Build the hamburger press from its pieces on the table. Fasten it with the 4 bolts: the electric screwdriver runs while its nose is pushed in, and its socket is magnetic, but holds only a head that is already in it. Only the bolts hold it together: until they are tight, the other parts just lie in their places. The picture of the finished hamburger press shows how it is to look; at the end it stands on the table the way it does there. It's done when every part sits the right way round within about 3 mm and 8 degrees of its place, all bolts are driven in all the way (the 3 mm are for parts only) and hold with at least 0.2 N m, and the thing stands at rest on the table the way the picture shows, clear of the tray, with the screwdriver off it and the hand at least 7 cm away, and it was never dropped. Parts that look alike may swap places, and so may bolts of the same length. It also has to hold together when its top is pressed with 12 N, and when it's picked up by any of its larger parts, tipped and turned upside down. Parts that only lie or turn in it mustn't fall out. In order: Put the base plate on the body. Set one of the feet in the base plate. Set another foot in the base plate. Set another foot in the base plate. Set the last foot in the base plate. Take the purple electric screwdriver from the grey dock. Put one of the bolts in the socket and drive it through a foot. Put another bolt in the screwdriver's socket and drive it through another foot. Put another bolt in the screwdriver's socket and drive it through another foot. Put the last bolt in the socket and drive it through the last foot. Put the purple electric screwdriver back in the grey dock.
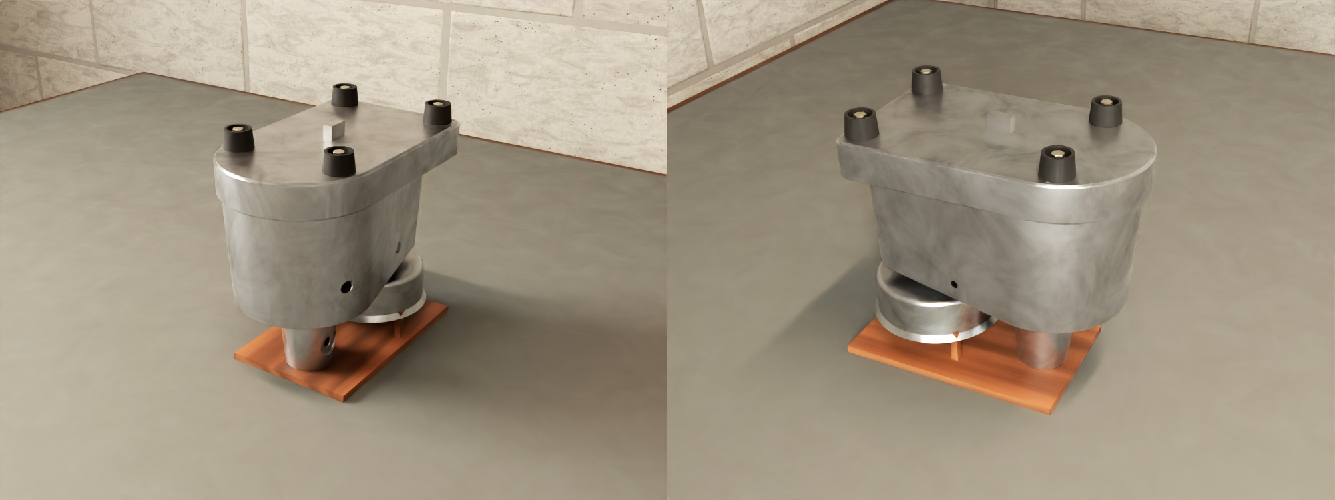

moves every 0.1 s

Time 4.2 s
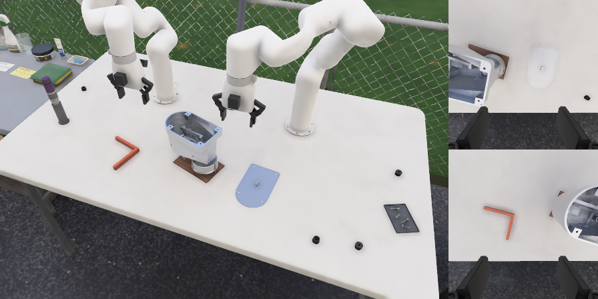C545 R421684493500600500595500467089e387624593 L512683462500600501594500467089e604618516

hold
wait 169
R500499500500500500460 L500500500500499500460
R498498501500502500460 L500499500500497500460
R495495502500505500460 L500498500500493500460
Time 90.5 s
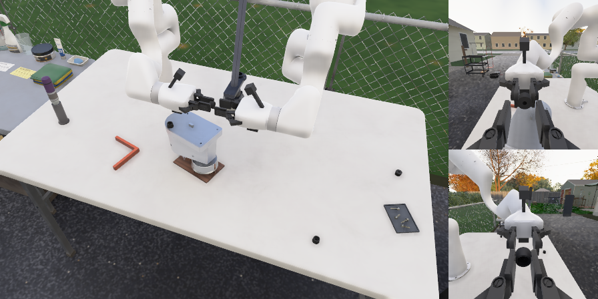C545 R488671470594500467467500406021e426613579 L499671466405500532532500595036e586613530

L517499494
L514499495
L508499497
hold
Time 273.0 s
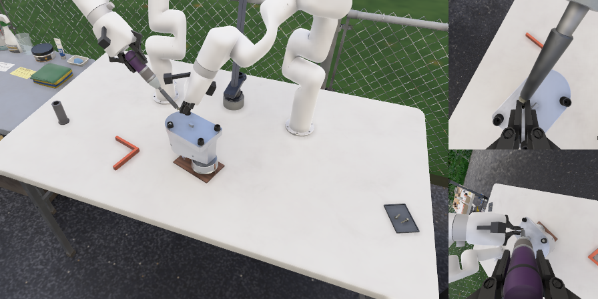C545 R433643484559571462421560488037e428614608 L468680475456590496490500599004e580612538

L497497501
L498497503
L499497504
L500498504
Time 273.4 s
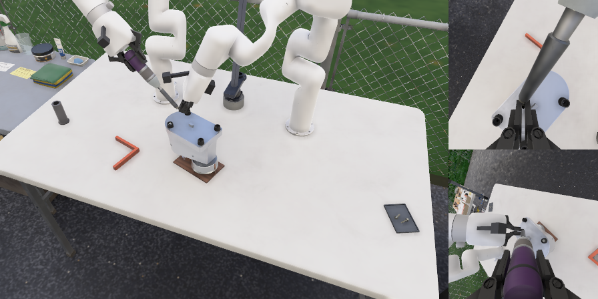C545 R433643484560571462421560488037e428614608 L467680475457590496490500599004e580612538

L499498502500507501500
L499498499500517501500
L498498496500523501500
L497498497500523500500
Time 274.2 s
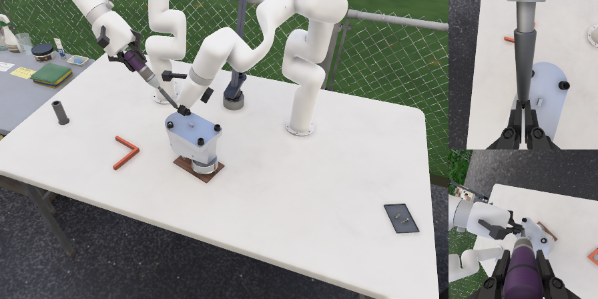C545 R433643484559571462421560488037e428614608 L467680473459590515532499595004e574613531

hold
hold
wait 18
R502501500499499500500
R502501500496495501500
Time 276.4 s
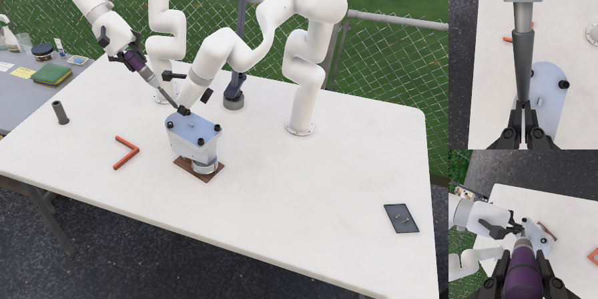C545 R433643484559571462421559486037e428614608 L466680473459590515533500594004e574613531

R502501500492490503500
R501501500489487503500
R500499500502503499500 L500498500
R499499500507509497500
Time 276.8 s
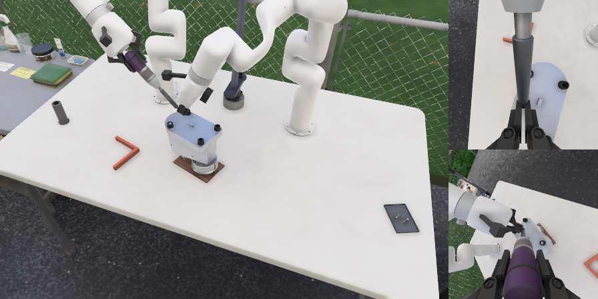C545 R433643484561570462421558481037e427614608 L466679473458590515533500594004e574613531

hold
R500500500
hold
hold
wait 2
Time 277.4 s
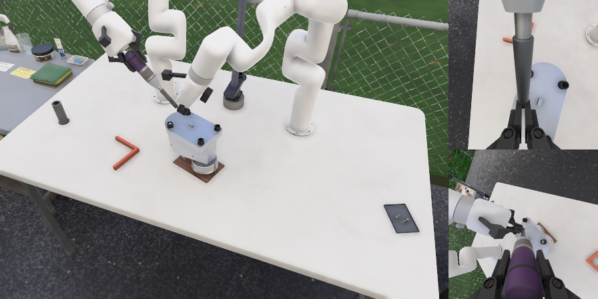C545 R433643484560570462421558482037e428614608 L466679473458590515533500594004e574613531

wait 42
L499500500500500500514
L499500500500500500512
hold
L501502500
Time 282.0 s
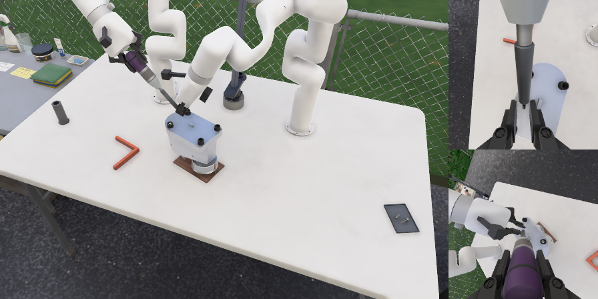C545 R434644484560571463421558482037e428614608 L466679473458590515533500594018e574613531

L502500500
L504495499
L506490497500499500522
L509488494500498499500
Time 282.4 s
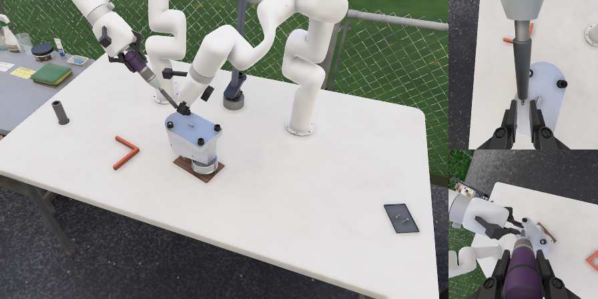C545 R433643484560571462421558482037e428614608 L467677473458590514532500595018e575613531

R500497500500500501500 L515489490500496498500
R501494501499500503500 L526492482499494498500
R504491503497499507500 L535497476499492497500
R509490505495498512500 L543501472499491496500
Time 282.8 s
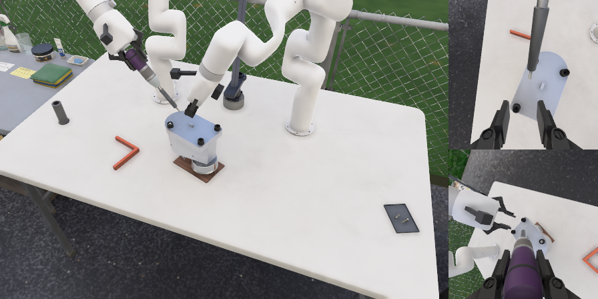C545 R434642484556573462418554481037e428615609 L477674466460591510525500597040e579613534

R517490508494496517500 L545502471499492496500
R526494513496494521500 L548503470499492496500
R531498516498493523500 L547506473500492496500
R534502517501491524500 L547508474500492496500
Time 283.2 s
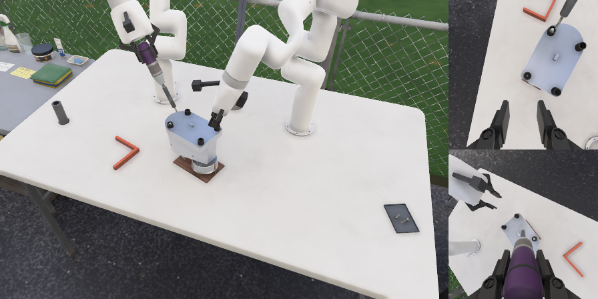C545 R443639489537584460408527472037e432617616 L496675455464593505513500599040e583612537

R533504516505491521500 L546509474500493496500
R530507515507491518500 L547509475500493496500
R525508513508492514500 L549508476500492497500
R520510511509493511500 L549509478500493497500
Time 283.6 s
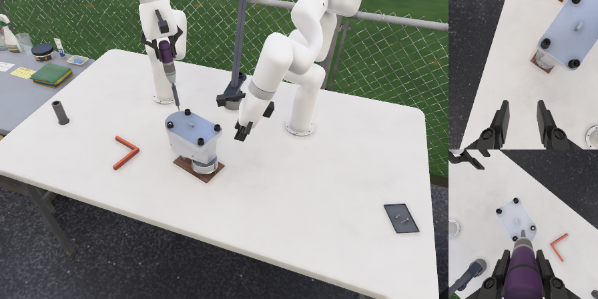C545 R456643495517594471408505462037e433616614 L516679444468595501502500600040e585612538

R516510508508494508500 L551511479500493496500
R511511506507495506500 L551512481500493496500
R507509504505496503500 L550512482500493497500
R505508502504497502500 L551512482500493497500
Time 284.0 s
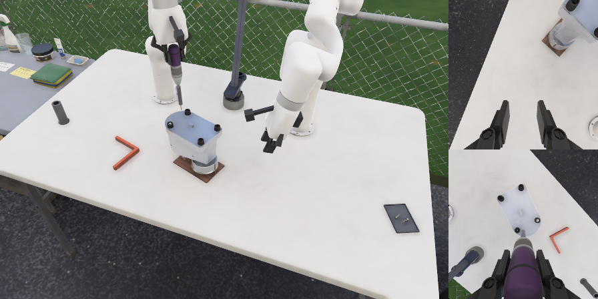C545 R461647498509598482411500455037e433615610 L537684436472596498492499600040e586612538

R502504500 L551512483500493496500
R500501500501500501500 L552513484500493496500
L552514485501493497500
L552515486501493497500
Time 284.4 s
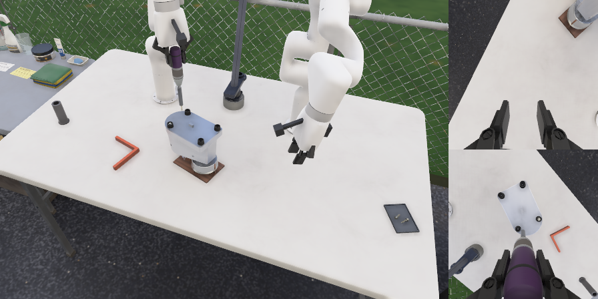C545 R461649498508598484411500454037e433615608 L558689430477597497482499598040e587612536

R500499500 L552516486500492496500
L551515487500493496500
L551516489501493497500
L552516490501493497500
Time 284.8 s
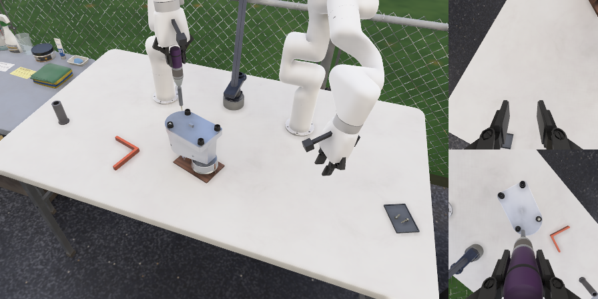C545 R461649498508598484411500454037e433615609 L580696424482598496472499596040e586613532

L550517492501493497500
L550518494501493497500
L549518495501493497500
L550520494500493497500
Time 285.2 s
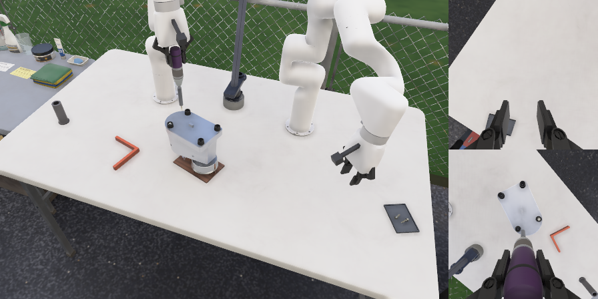C545 R461649498508598484411500454037e433615609 L601703422486599496463499593040e586613525

L550522494500493497500
L552525496501492496500
R500499500501500500500 L550525497502493496500
L549525498501493497500
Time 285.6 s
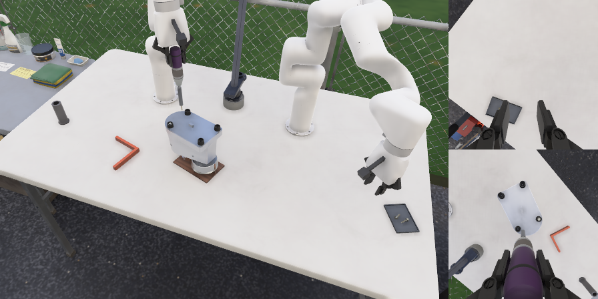C545 R461649498508598484411500454037e433615608 L622712420491600496453499588040e586616514

L549527500501492497500
L546528500501493497500
L542530501501493497500
L539531503501493497500
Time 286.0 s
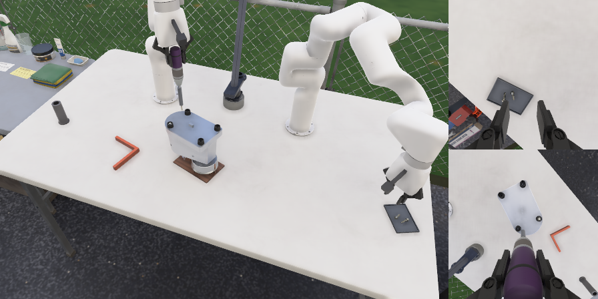C545 R461649498508598485411500454037e433615608 L641724420495600498444499583040e589621502

L531530503501494498500
L522528502501495498500
L517526503501496498500
L510522501501497498500
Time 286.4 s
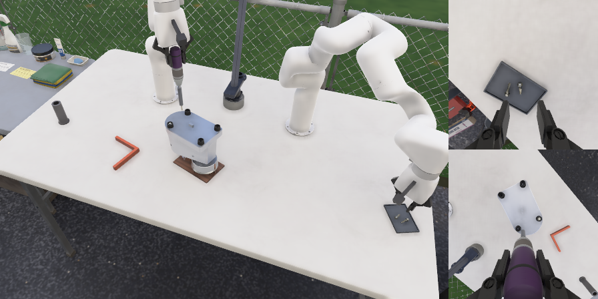C545 R461649498508599485411500454037e433614608 L652736421498600500438499578040e592627494

L506517501500497499500
L502513500500498499500
L502508501
L501504500
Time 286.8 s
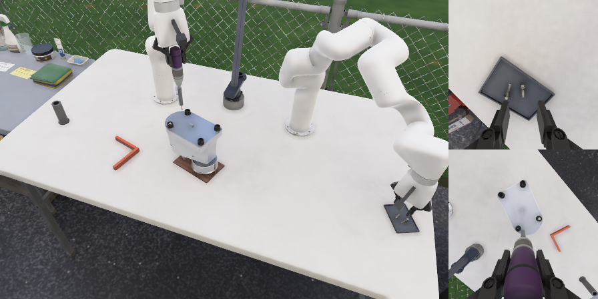C545 R461649498508599485411500454037e433614608 L654742422499600500436499577040e593629491

hold
hold
hold
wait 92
R501499501
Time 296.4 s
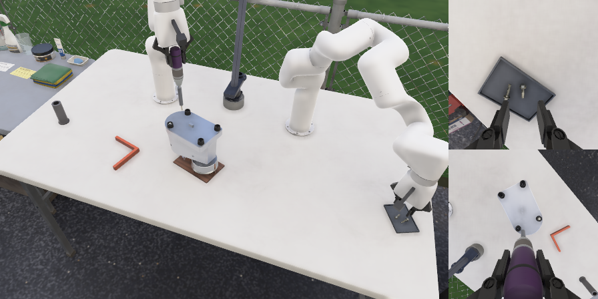C545 R461649498508599485411500454037e433614608 L654742422499600500436499577040e593629491

R502500501
R504500502
R505500502
R506500503
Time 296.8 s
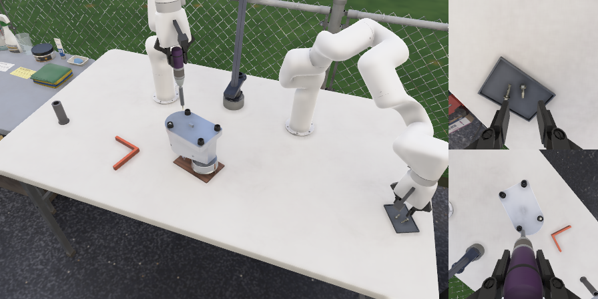C545 R463649499508599485411500454037e433615608 L654742422499600500436499577040e593629491

R505500502
R505500502
R504500502
R504501503
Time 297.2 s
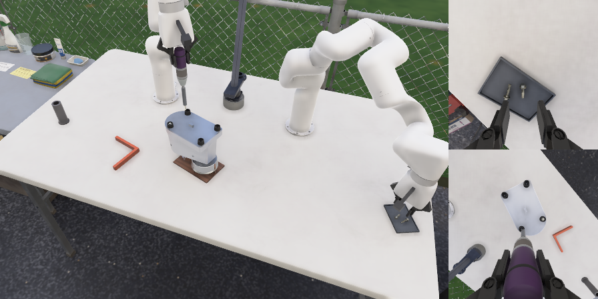C545 R465650500508599485411500454037e434615609 L654742422499600500436499577040e593629491

R504501502
R503501501
R501502500
R499502500
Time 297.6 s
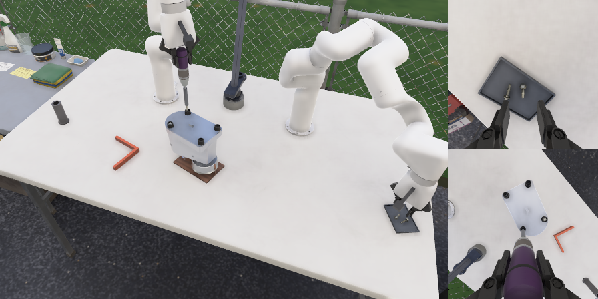C545 R466651500508599485411500454037e434615609 L654742422499600500436499577040e593629491

hold
R500500501
R500501500
R500502500
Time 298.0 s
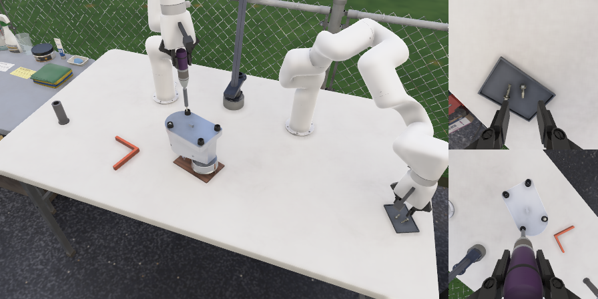C545 R466652500508599485411500454037e434615610 L654742422499600500436499577040e593629491

R500501500
R500502500
R500501500
R500502500
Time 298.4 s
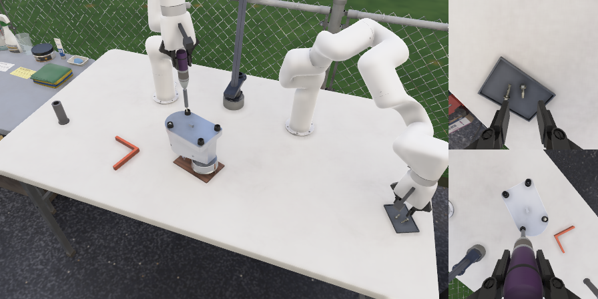C545 R466652500508599485411500454037e434615610 L654742422499600500436499577040e593629491

R500503500
R500499500
hold
hold
hold
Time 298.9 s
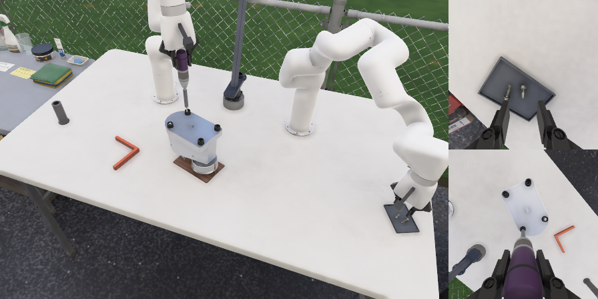C545 R466652500508599485411500454037e434615610 L654742422499600500436499577040e593629491

hold
hold
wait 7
R500498500
R500497500
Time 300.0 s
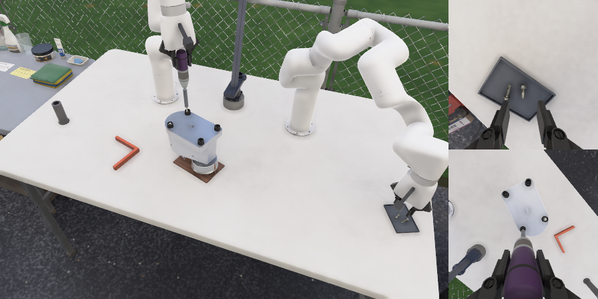C545 R466652500508599485411500454037e434615610 L654742422499600500436499577040e593629491

hold
R501497500
hold
R501499500
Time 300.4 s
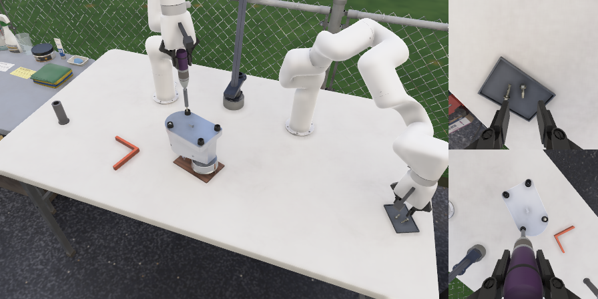C545 R466652500508599485411500454037e434615610 L654742422499600500436499577040e593629491

R500500500
R500501500
R500502500
R500502500
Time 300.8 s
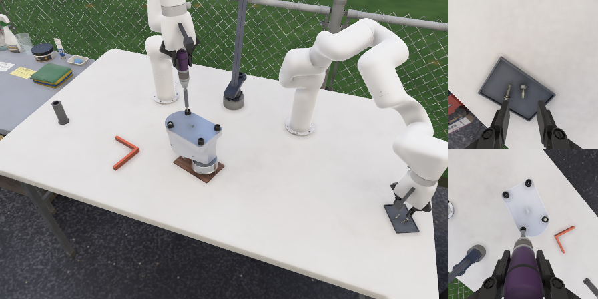C545 R466653500508599485411500454037e434615610 L654742422499600500436499577040e593629491

R500501500
R500501499
R499501499
R499502500
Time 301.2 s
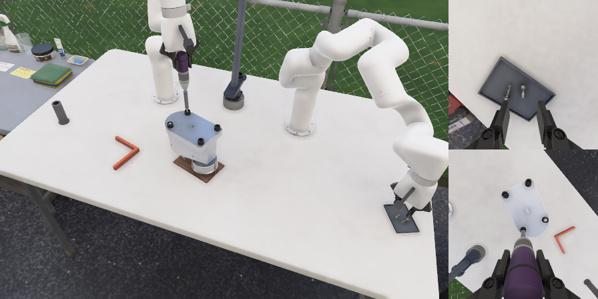C545 R466654500508599485411500454037e434615610 L654742422499600500436499577040e593629491

R500501500
R500501500
R500501500
R500502500
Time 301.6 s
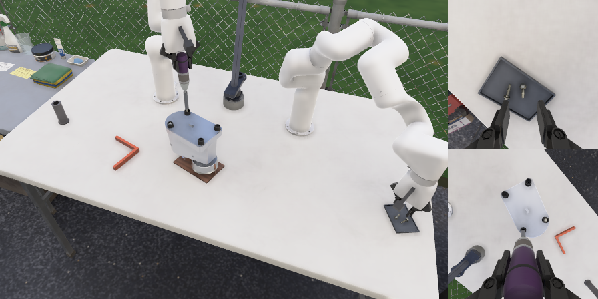C545 R466655500508599485411500454037e434615610 L654742422499600500436499577040e593629491

R500501500
R500501501
R500502501
R500502500
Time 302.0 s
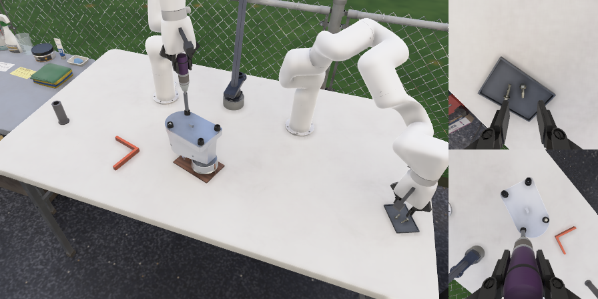C545 R466656500508598485411500454037e434615611 L654742422499600500436499577040e593629491

R500502500
R500502500
R500499500
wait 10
R500501500
R500502500
R500504500
R499505500
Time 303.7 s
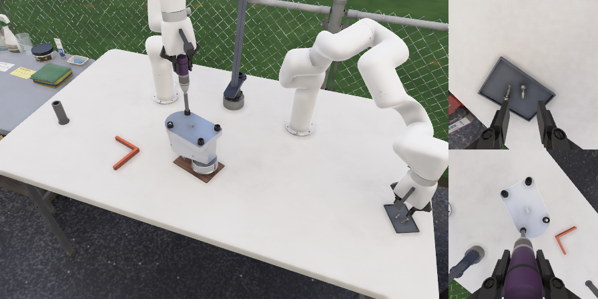C545 R466657500508599485411501454037e434615611 L654742422499600500436499577040e593629491

R499505500
hold
R500505500
R500505500
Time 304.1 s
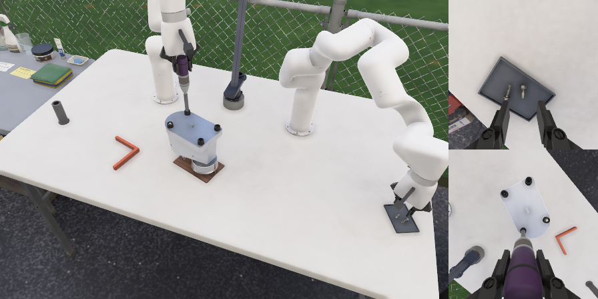C545 R466657500508599485411501454037e434615611 L654742422499600500436499577040e593629491

hold
R500505500
hold
R500505500
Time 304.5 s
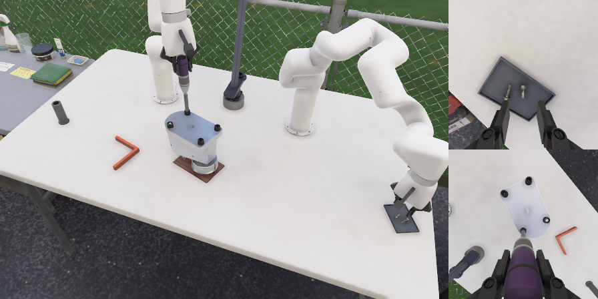C545 R466657500508599485411501454037e434615611 L654742422499600500436499577040e593629491

R500505500
hold
R500505500
hold
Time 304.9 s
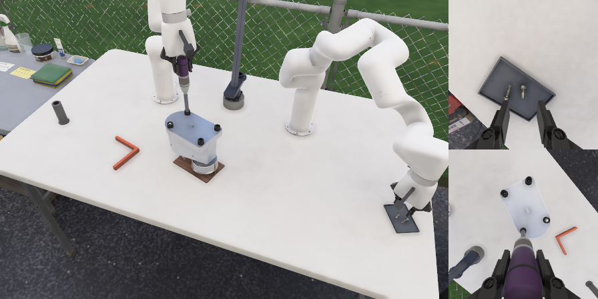C545 R466658500508599485411501454037e434615611 L654742422499600500436499577040e593629491

R500505500
hold
R500505500
hold
